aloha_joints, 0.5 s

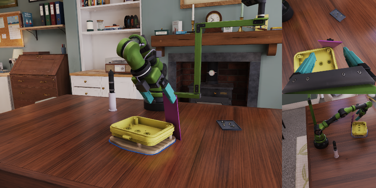R joints 0 59 26 43 -45 136 -15, 464 163 165, -52 31 -80, 32 93 15, 90. Camera 1210 401 343, -90 -38 -20, -38 92 -2
[0.000, 1.023, 0.457, 0.747, -0.790, 2.366, -0.255, 0.96]

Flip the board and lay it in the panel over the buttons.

[-0.016, 1.243, 0.436, 0.555, -0.996, 2.842, -0.443, 0.96]
